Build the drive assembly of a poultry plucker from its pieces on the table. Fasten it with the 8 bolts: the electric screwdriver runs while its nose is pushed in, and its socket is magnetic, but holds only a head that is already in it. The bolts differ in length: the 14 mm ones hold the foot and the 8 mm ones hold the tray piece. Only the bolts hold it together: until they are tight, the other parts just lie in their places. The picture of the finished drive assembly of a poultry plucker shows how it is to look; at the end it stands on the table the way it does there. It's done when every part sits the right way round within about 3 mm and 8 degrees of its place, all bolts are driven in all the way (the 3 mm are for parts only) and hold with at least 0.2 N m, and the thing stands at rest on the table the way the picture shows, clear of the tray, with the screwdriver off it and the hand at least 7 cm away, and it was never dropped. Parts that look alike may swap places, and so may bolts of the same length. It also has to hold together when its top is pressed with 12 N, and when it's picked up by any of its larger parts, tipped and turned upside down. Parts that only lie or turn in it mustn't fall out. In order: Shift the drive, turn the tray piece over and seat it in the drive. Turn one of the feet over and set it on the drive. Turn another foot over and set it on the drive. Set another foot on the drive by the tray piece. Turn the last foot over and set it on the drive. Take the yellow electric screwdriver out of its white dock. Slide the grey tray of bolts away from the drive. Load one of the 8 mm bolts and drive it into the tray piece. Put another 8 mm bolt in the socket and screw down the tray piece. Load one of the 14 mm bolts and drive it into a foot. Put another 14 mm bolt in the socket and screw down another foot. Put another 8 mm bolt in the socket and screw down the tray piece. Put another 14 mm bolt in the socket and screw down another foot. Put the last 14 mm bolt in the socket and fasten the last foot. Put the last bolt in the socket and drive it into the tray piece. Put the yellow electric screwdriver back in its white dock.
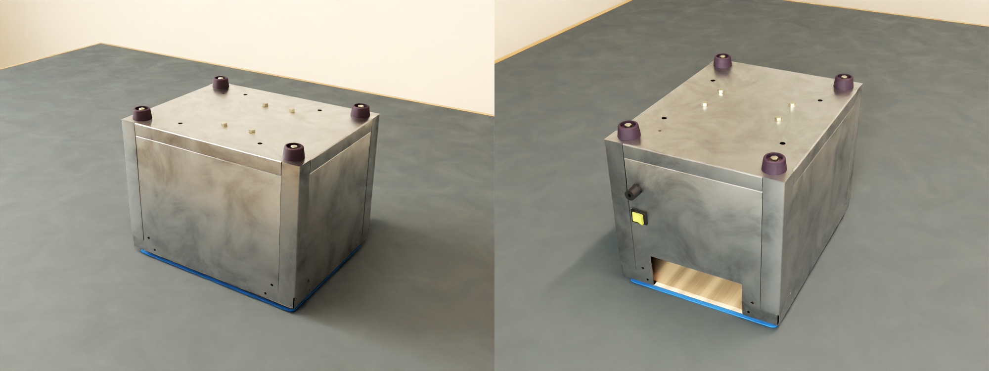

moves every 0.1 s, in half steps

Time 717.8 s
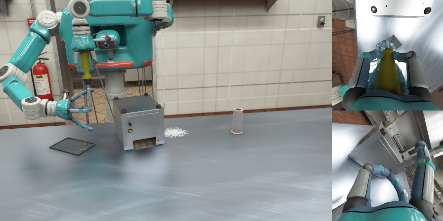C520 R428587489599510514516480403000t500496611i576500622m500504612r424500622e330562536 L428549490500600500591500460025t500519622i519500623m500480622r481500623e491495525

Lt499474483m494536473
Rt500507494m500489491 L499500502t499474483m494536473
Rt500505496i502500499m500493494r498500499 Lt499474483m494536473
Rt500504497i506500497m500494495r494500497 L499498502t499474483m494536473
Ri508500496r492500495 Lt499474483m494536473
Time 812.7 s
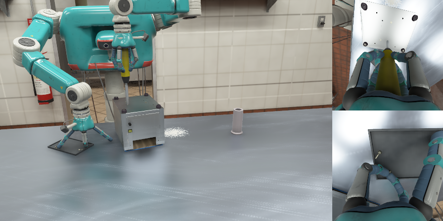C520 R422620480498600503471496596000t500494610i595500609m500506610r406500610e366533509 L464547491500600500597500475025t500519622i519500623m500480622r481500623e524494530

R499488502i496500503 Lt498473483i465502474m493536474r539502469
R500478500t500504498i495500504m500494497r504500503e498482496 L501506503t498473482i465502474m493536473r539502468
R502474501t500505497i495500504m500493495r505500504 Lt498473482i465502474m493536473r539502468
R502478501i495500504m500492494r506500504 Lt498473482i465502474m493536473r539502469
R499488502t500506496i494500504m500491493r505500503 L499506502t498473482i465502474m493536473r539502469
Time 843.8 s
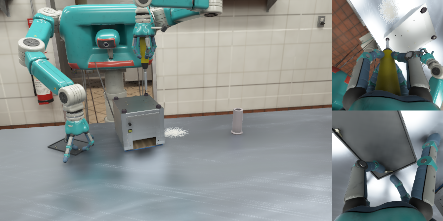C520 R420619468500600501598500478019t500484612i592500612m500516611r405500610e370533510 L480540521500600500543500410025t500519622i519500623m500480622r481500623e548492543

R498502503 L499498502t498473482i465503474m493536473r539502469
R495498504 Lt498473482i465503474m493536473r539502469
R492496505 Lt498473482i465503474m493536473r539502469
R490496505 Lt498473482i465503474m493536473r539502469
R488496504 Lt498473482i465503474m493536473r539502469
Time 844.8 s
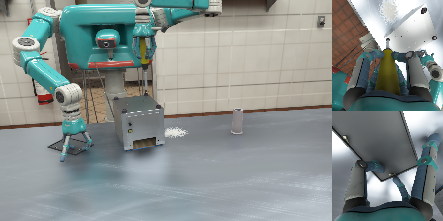C520 R417619469501600501598499478029t500484612i592500612m500526615r405500610e366533509 L480541520500600500543500410025t500519622i519500623m500480622r481500623e547492543

R480504506m500485493 Lt498473482i465503474m493536473r539502469
R481500505m500483492 Lt498473482i465503474m493536473r539502469
R484492504m500481491 Lt498473482i465503474m493536473r539502469
R488482504m500480489 Lt498473482i465503474m493536473r539502469
R491472504m500480488e488478488 Lt498473482i465503474m493536473r539502469
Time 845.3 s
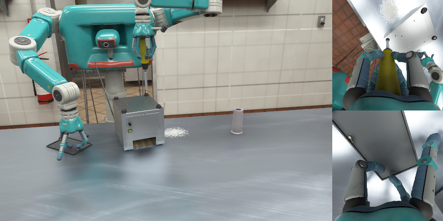C520 R414617469500600501597500478014t500484612i592500612m500511607r405500610e363532509 L479541521500600500543500410025t500519622i519500623m500480622r481500623e547492543

R499472502m500498499 Lt498473482i465503474m493536473r539502469
R502480501m500507505 Lt498473482i465503474m493536473r539502469
R502488501m500509506 Lt498473482i465503474m493536473r539502469
Lt498473482i465503474m493536473r539502469
Lt498473482i465503474m493536473r539502469
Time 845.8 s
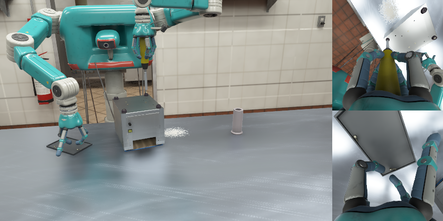C520 R415613469500600501598500478018t500484612i592500612m500515611r405500610e362528507 L479540521500600500543500410025t500519622i519500623m500480622r481500623e547492543

Lt498473482i465503474m493536473r539502469
Lt498473482i465503474m493536473r539502469
Lt498473482i465503474m493536473r539502469
Lt498473482i465503474m493536473r539502469
Lt498473482i465503474m493536473r539502469
Lt498473482i465503474m493536473r539502469
Lt498473482i465503474m493536473r539502469
Lt498473482i465503474m493536473r539502469
Lt498473482i465503474m493536473r539502469
Lt498473482i465503474m493536473r539502469
Lt498473482i465503474m493536473r539502469
Lt498473482i465503474m493536473r539502469
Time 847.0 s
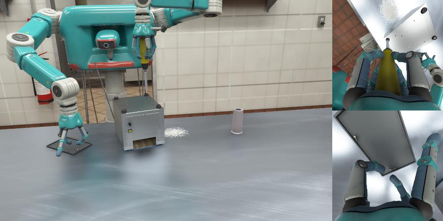C520 R415614469500600501598500478019t500484612i592500612m500516611r405500610e362529507 L479541521500600500543500410025t500519622i519500623m500480622r481500623e547492543

Lt498473482i465503474m493536473r539502469
Lt498473482i465503474m493536473r539502469
Lt498473482i465503474m493536473r539502469
Lt498473482i465503474m493536473r539502469
Lt498473482i465503474m493536473r539502469
Lt498473482i465503474m493536473r539502469
Lt498473482i465503474m493536473r539502469
Lt498473482i465503474m493536473r539502469
Lt498473482i465503474m493536473r539502469
Lt498473482i465503474m493536473r539502469
Lt498473482i465503474m493536473r539502469
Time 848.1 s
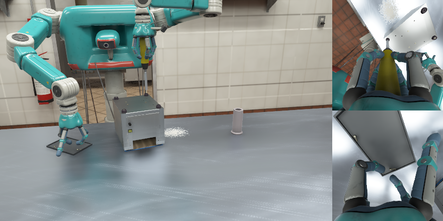C520 R415614469500600501598500478019t500484612i592500612m500516611r405500610e362529507 L479541520500600500543500410025t500519622i519500623m500480622r481500623e547492543

Lt498473482i465503474m493536473r539502469
Lt498473482i465503474m493536473r539502469
Lt498473482i465503474m493536473r539502469
Lt498473482i465503474m493536473r539502469
Lt498473482i465503474m493536473r539502469
Lt498473482i465503474m493536473r539502469
Lt498473482i465503474m493536473r539502469
Lt498473482i465503474m493536473r539502469
Lt498473482i465503474m493536473r539502469
Lt498473482i465503474m493536473r539502469
Lt498473482i465503474m493536473r539502469
Lt498473482i465503474m493536473r539502469
Lt498473482i465503474m493536473r539502469
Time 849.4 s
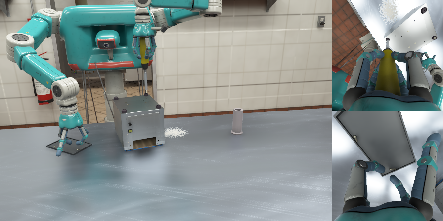C520 R415614469500600501598500478019t500484612i592500612m500516611r405500610e362529507 L479541520500600500543500410025t500519622i519500623m500480622r481500623e547492543

Lt498473482i465503474m493536473r539502469
Lt498473482i465503474m493536473r539502469
Lt498473482i465503474m493536473r539502469
Lt498473482i465503474m493536473r539502469
Lt498473482i465503474m493536473r539502469
Lt498473482i465503474m493536473r539502469
Lt498473482i465503474m493536473r539502469
Lt498473482i465503474m493536473r539502469
Lt498473482i465503474m493536473r539502469
Lt498473482i465503474m493536473r539502469
Lt498473482i465503474m493536473r539502469
Lt498473482i465503474m493536473r539502469
Lt498473482i465503474m493536473r539502469
Lt498473482i465503474m493536473r539502469
Lt498473482i465503474m493536473r539502469
Lt498473482i465503474m493536473r539502469
Lt498473482i465503474m493536473r539502469
Lt498473482i465503474m493536473r539502469
Lt498473482i465503474m493536473r539502469
Lt498473482i465503474m493536473r539502469
Lt498473482i465503474m493536473r539502469
Lt498473482i465503474m493536473r539502469
Lt498473482i465503474m493536473r539502469
Lt498473482i465503474m493536473r539502469
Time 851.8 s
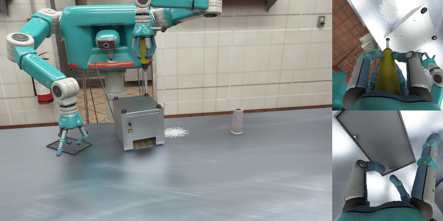C520 R415614469500600501598500478019t500484612i592500612m500516611r405500610e362529507 L479541520500600500543500410025t500519622i519500623m500480622r481500623e547492543

Lt498473482i465503474m493536473r539502469
Lt498473482i465503474m493536473r539502469
Lt498473482i465503474m493536473r539502469
Lt498473482i465503474m493536473r539502469
Lt498473482i465503474m493536473r539502469
Lt498473482i465503474m493536473r539502469
Lt498473482i465503474m493536473r539502469
Lt498473482i465503474m493536473r539502469
Lt498473482i465503474m493536473r539502469
Lt498473482i465503474m493536473r539502469
Lt498473482i465503474m493536473r539502469
Lt498473482i465503474m493536473r539502469
Lt498473482i465503474m493536473r539502469
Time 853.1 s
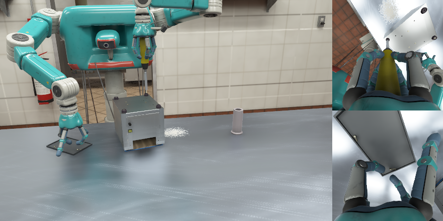C520 R415614469500600501598500478019t500484612i592500612m500516611r405500610e362529507 L479541520500600500543500410025t500519622i519500623m500480622r481500623e547492543

Lt498473482i465503474m493536473r539502469
Lt498473482i465503474m493536473r539502469
Lt498473482i465503474m493536473r539502469
Lt498473482i465503474m493536473r539502469
Lt498473482i465503474m493536473r539502469
Lt498473482i465503474m493536473r539502469
Lt498473482i465503474m493536473r539502469
Lt498473482i465503474m493536473r539502469
Lt498473482i465503474m493536473r539502469
R499492502 Lt498473482i465503474m493536473r539502469
R501482503 L498498503t498473482i465503474m493536473r539502469
R501468503 L495500504t498473482i465503474m493536473r539502469
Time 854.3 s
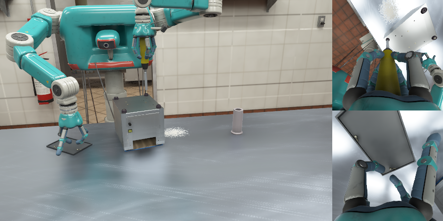C520 R415612469500600501598500478019t500484612i592500612m500516611r405500610e361528507 L479541521500600500543500410025t500519622i519500623m500480622r481500623e547492543

R500452500 L498504503t498473482i465503474m493536473r539502469
R500440500 L498506503t498473482i465503474m493536473r539502469
R501434503 L500504504t498473482i465503474m493536473r539502469
R498434503 Lt498473482i465503474m493536473r539502469
R499436502 L501496503t498473482i465503474m493536473r539502469
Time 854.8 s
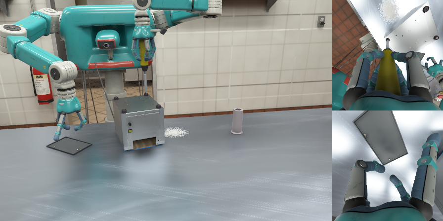C520 R415599469500600501598500478019t500484612i592500612m500516611r405500610e357519505 L479543521500600500543500410025t500519622i519500623m500480622r481500623e547493543

R502444501 Lt498473482i465503474m493536473r539502469
R500458500 Lt498473482i465503474m493536473r539502469
R501474503 Lt498473482i465503474m493536473r539502469
Lt498473482i465503474m493536473r539502469
Lt498473482i465503474m493536473r539502469
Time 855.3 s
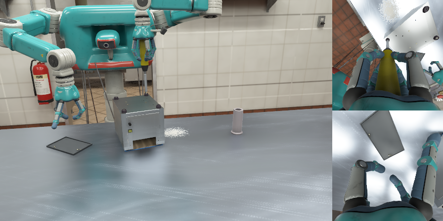C520 R415588469500600501598500478019t500484612i592500612m500516611r405500610e355514505 L479543521500600500543500410025t500519622i519500623m500480622r481500623e547493543

Lt498473482i465503474m493536473r539502469
Lt498473482i465503474m493536473r539502469
R499496502 Lt498473482i465503474m493536473r539502469
Lt498473482i465503474m493536473r539502469
Lt498473482i465503474m493536473r539502469
Lt498473482i465503474m493536473r539502469
Lt498473482i465503474m493536473r539502469
Lt498473482i465503474m493536473r539502469
Lt498473482i465503474m493536473r539502469
Lt498473482i465503474m493536473r539502469
Lt498473482i465503474m493536473r539502469
Lt498473482i465503474m493536473r539502469
Lt498473482i465503474m493536473r539502469
Lt498473482i465503474m493536473r539502469
Lt498473483i465503474m493536473r539502469
Lt498473483i465503474m493536473r539502469
Lt498473482i465503474m493536473r539502469
Lt498473482i465503474m493536473r539502469
Lt498473482i465503474m493536473r539502469
Lt498473482i465503474m493536473r539502469
Lt498473483i465503474m493536473r539502469
Lt498473483i465503474m493536473r539502469
Lt498473482i465503474m493536473r539502469
Lt498473482i465503474m493536473r539502469
Lt498473482i465503474m493536473r539502469
Lt498473482i465503474m493536473r539502469
Lt498473483i465503474m493536473r539502469
Lt498473483i465503474m493536473r539502469
Lt498473482i465503474m493536473r539502469
Lt498473482i465503474m493536473r539502469
Lt498473482i465503474m493536473r539502469
Lt498473483i465503474m493536473r539502469
Lt498473483i465503474m493536473r539502469
Lt498473482i465503474m493536473r539502469
Lt498473482i465503474m493536473r539502469
Lt498473482i465503474m493536473r539502469
Lt498473483i465503474m493536473r539502469
Lt498473483i465503474m493536473r539502469
Lt498473482i465503474m493536473r539502469
Lt498473482i465503474m493536473r539502469
Lt498473482i465503474m493536473r539502469
Lt498473483i465503474m493536473r539502469
Lt498473483i465503474m493536473r539502469
Lt498473482i465503474m493536473r539502469
Lt498473482i465503474m493536473r539502469
Lt498473482i465503474m493536473r539502469
Lt498473483i465503474m493536473r539502469
Lt498473483i465503474m493536473r539502469
Lt498473482i465503474m493536473r539502469
Lt498473482i465503474m493536473r539502469
Lt498473482i465503474m493536473r539502469
Lt498473483i465503474m493536473r539502469
Lt498473483i465503474m493536473r539502469
Lt498473482i465503474m493536473r539502469
Lt498473482i465503474m493536473r539502469
Lt498473482i465503474m493536473r539502469
Lt498473483i465503474m493536473r539502469
Lt498473483i465503474m493536473r539502469
Lt498473482i465503474m493536473r539502469
Lt498473482i465503474m493536473r539502469
Lt498473482i465503474m493536473r539502469
Lt498473483i465503474m493536473r539502469
Lt498473483i465503474m493536473r539502469
Lt498473482i465503474m493536472r539502469
Lt498473482i465503474m493536473r539502469
Lt498473482i465503474m493536473r539502469
Lt498473483i465503474m493536473r539502469
Lt498473483i465503474m493536473r539502469
Lt498473482i465503474m493536472r539502469
Lt498473482i465503474m493536473r539502469
Lt498473482i465503474m493536473r539502469
Lt498473483i465503474m493536473r539502469
Lt498473483i465503474m493536473r539502469
Lt498473482i465503474m493536472r539502469
R499498502500498500500t500504499m500497500 Lt498473482i465503474m493536473r539502469
R502504501500488500500t500503499m500498499r499500499e507498500 L502500501t498473482i465503474m493536473r539502469
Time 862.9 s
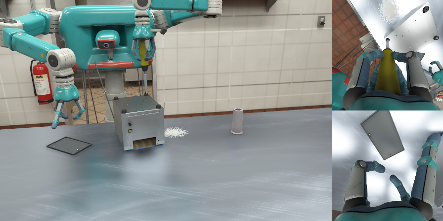C520 R415588469500600501598500478018t500484611i592500612m500515611r405500610e355514505 L479543521500600500543500410025t500519622i519500623m500480622r481500623e547493543

R505512503500472500500t500505497i502500498m500493496r501500501 L502506501t498473483i465503474m493536473r539502469
R508520502500446500500t500507495i499500501m500489493r504500503 L502506501t498473482i465503474m493536472r539502469
R510532504500424500500t500507495i497500503m500489493r506500505 Lt498473482i465503474m493536472r539502469
R511538502498412499500t500506497i496500503r506500505 Lt498473482i465503474m493536472r539502469
R508542502498406499500t500496505i505500496m500506506r495500496 Lt498473483i465503474m493536473r539502469
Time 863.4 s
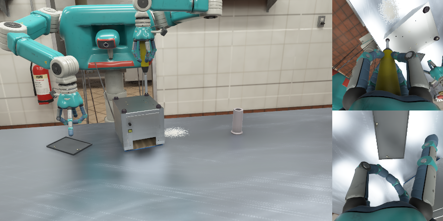C520 R417596469500600501595499532000t500493606i589500615m500504604r410500614e359519505 L479544521500600500543500410025t500519622i519500623m500480622r481500623e548494543

R505544503499402502500t500495505i505500495m500508506r495500496e517522503 Lt498473483i465503474m493536473r539502469
R505542503499402502500t500495504i506500495m500507506r494500495 Lt498473482i465503474m493536473r539502469
R503540502500404500500i504500496r497500497 Lt498473482i465503474m493536473r539502469
R503540502501410498500 Lt498473482i465503474m493536472r539502469
R503542502500428500500 Lt498473482i465503474m493536472r539502469
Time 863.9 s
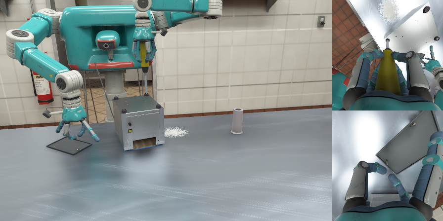C520 R418608470499600501535499594010t500488611i595500609m500512611r406500610e363526507 L479544521500600500543500410025t500519622i519500623m500480622r481500623e548494543

R503540502498448499500r497500497 Lt498473482i465503474m493536473r539502469
R502532501498472499500r497500497e515516507 Lt498473482i465503474m493536472r539502469
R500520500500490500500 Lt498473482i465503474m493536473r539502470
R500508500500498500500 Lt498473482i465503474m493536473r539502469
Lt498473482i465503474m493536473r539502469
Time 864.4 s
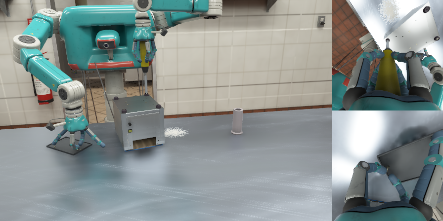C520 R419617470500600501511499599011t500488611i596500608m500512611r407500611e367531508 L479544521500600500543500410025t500519622i519500623m500480622r481500623e548494543

Lt498473483i465503474m493536473r539502470
Lt498473482i465503474m493536472r539502469
Lt498473482i465503474m493536473r539502469
Lt498473482i465503474m493536473r539502469
Lt498473483i465503474m493536473r539502470
R499496502 Lt498473483i465503474m493536473r539502470
Lt498473482i465503474m493536473r539502469
Lt498473482i465503474m493536473r539502469
Lt498473482i465503474m493536473r539502469
Lt498473482i465503474m493536472r539502469
Lt498473483i465503474m493536473r539502470
Lt498473483i465503474m493536473r539502470
Lt498473482i465503474m493536473r539502469
Lt498473482i465503474m493536473r539502469
Lt498473482i465503474m493536473r539502469
Lt498473483i465503474m493536473r539502470
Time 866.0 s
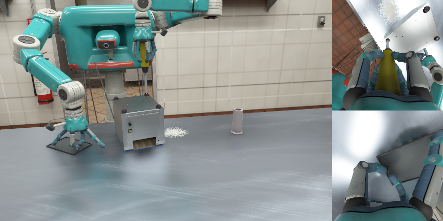C520 R419617470500600501511499599011t500488611i596500608m500512611r407500611e367531508 L479544521500600500543500410025t500519622i519500623m500480622r481500623e548494543

Lt498473483i465503474m493536473r539502470
Lt498473482i465503474m493536473r539502469
Lt498473482i465503474m493536473r539502469
Lt498473482i465503474m493536473r539502469
Lt498473482i465503474m493536472r539502469
Lt498473483i465503474m493536473r539502470
Lt498473483i465503474m493536473r539502470
Lt498473482i465503474m493536473r539502469
Lt498473482i465503474m493536473r539502469
Lt498473482i465503474m493536473r539502469
Lt498473482i465503474m493536472r539502469
Lt498473483i465503474m493536473r539502470
Lt498473483i465503474m493536473r539502470
Lt498473482i465503474m493536473r539502469
Lt498473482i465503474m493536473r539502469
Lt498473482i465503474m493536473r539502469
Lt498473483i465503474m493536473r539502470
Lt498473483i465503474m493536473r539502470
Lt498473482i465503474m493536473r539502469
Lt498473482i465503474m493536473r539502469
Lt498473482i465503474m493536473r539502469
Lt498473483i465503474m493536473r539502470
Lt498473483i465503474m493536473r539502470
Lt498473482i465503474m493536473r539502469
Lt498473482i465503474m493536473r539502469
Lt498473482i465503474m493536473r539502469
Lt498473482i465503474m493536473r539502469
Lt498473483i465503474m493536473r539502470
Lt498473483i465503474m493536473r539502470
Lt498473482i465503474m493536473r539502469
Lt498473482i465503474m493536473r539502469
Lt498473482i465503474m493536473r539502469
Lt498473482i465503474m493536473r539502469
Lt498473483i465503474m493536473r539502470
Lt498473483i465503474m493536473r539502470
Lt498473482i465503474m493536473r539502469
Lt498473482i465503474m493536473r539502469
Lt498473482i465503474m493536473r539502469
Lt498473482i465503474m493536473r539502469
Lt498473483i465503474m493536473r539502470
Lt498473483i465503474m493536473r539502470
Lt498473482i465503474m493536473r539502469
Lt498473482i465503474m493536473r539502469
Lt498473482i465503474m493536473r539502469
Lt498473482i465503474m493536473r539502469
Lt498473483i465503474m493536473r539502470
Lt498473483i465503474m493536473r539502470
Lt498473482i465503474m493536473r539502469
Lt498473482i465503474m493536473r539502469
Lt498473482i465503474m493536473r539502469
Lt498473482i465503474m493536473r539502469
Lt498473483i465503474m493536473r539502470
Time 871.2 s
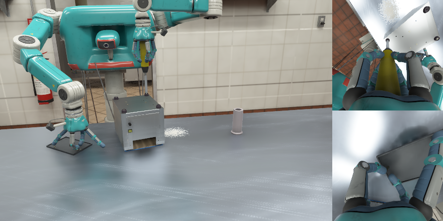C520 R419617470500600501511499599011t500488611i596500608m500512611r407500611e367531508 L479544521500600500543500410025t500519622i519500623m500480622r481500623e548494543

Lt498473483i465503474m493536473r539502470
Lt498473482i465503474m493536473r539502469
Lt498473482i465503474m493536473r539502469
Lt498473482i465503474m493536473r539502469
Lt498473482i465503474m493536473r539502469
Lt498473482i465503474m493536473r539502469
Lt498473483i465503474m493536473r539502470
Lt498473483i465503474m493536473r539502470
Lt498473482i465503474m493536473r539502469
Lt498473482i465503474m493536473r539502469
Lt498473482i465503474m493536473r539502469
Lt498473482i465503474m493536473r539502469
Lt498473482i465503474m493536473r539502469
Lt498473483i465503474m493536473r539502470
Lt498473483i465503474m493536473r539502470
Lt498473482i465503474m493536473r539502469
Lt498473482i465503474m493536473r539502469
Lt498473482i465503474m493536473r539502469
Lt498473482i465503474m493536473r539503469
Lt498473482i465503474m493536473r539503469
Lt498473482i465503474m493536473r539503469
Lt498473483i465503474m493536473r539503470
Lt498473483i465503474m493536473r539503470
Lt498473482i465503474m493536473r539502469
Lt498473482i465503474m493536473r539502469
Lt498473482i465503474m493536473r539502469
Lt498473482i465503474m493536473r539503469
Lt498473482i465503474m493536473r539503469
Lt498473483i465503474m493536473r539503470
Lt498473483i465503474m493536473r539503470
Lt498473482i465503474m493536473r539503469
Lt498473482i465503474m493536473r539502469
Lt498473482i465503474m493536473r539503469
Lt498473482i465503474m493536473r539503469
Lt498473482i465503474m493536473r539503469
Lt498473483i465503474m493536473r539503470
Lt498473483i465503474m493536473r539503470
Lt498473482i465503474m493536473r539503469
Lt498473482i465503474m493536473r539503469
Lt498473482i465503474m493536473r539503469
Lt498473482i465503474m493536473r539503469
Lt498473482i465503474m493536473r539503469
Lt498473483i465503474m493536473r539503470
Lt498473483i465503474m493536473r539503470
Lt498473482i465503474m493536473r539503469
Lt498473482i465503474m493536473r539503469
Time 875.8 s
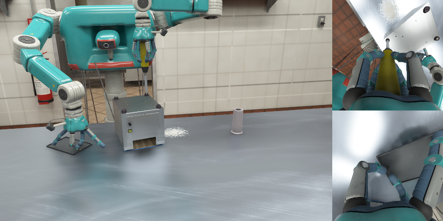C520 R419617470500600501511499599011t500488611i596500608m500512611r407500611e367531508 L479544521500600500543500410025t500519622i519500623m500480622r481500623e548494543

Lt498473482i465503474m493536473r539503469
Lt498473482i465503474m493536473r539503469
Lt498473482i465503474m493536473r539503469
Lt498473482i465503474m493536473r539503469
Lt498473483i465503474m493536473r539503470
Lt498473483i465503474m493536473r539503470
Lt498473482i465503474m493536473r539503469
Lt498473482i465503474m493536473r539503469
Lt498473482i465503474m493536473r539503469
Lt498473482i465503474m493536473r539503469
Lt498473482i465503474m493536473r539503469
Lt498473482i465503474m493536473r539503469
Lt498473482i465503474m493536473r539503469
Lt498473483i465503474m493536473r539503470
Lt498473483i465503474m493536473r539503470
Lt498473482i465503474m493536473r539503469
R499492502 L499498502t498473482i465503474m493536473r539503469
R500482500 L499504502t498473482i465503474m493536473r539503469
R500466500 L498508503t498473482i465503474m493536473r539503469
R501448503 L500508504t498473482i465503474m493536473r539503469
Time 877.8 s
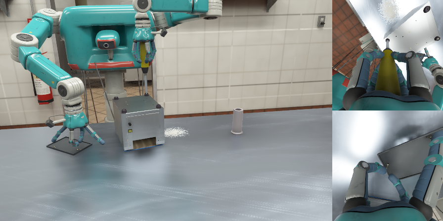C520 R419612470500600501511499599011t500488611i596500608m500512611r407500611e365529508 L479545521500600500543500410025t500519622i519500623m500480622r481500623e548495543

R499434502 L501508503t498473483i465503474m493536473r539503469
R499426502 Lt498474483i465503474m493536473r539503469
R499426502 Lt498473483i465503474m493536473r539503470
R500428500 Lt498473482i465503474m493536473r539503469
R500436500e490458494 Lt498473482i465503474m493536473r539503469
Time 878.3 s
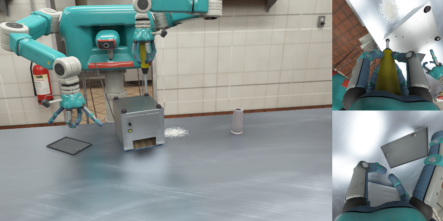C520 R419594470500600501511500599011t500488611i596500608m500512611r407500611e360518505 L479545521500600500543500410025t500519622i519500623m500480622r481500623e548495543

R500452500 Lt498473483i465503474m493536473r539503469
R499470502 Lt498473483i465503474m493536473r539503469
R499486502 L499506502t498473483i465503474m493536473r539503470
Lt498473483i465503474m493536473r539503470
R500496500 Lt498473483i465503474m493536473r539503469
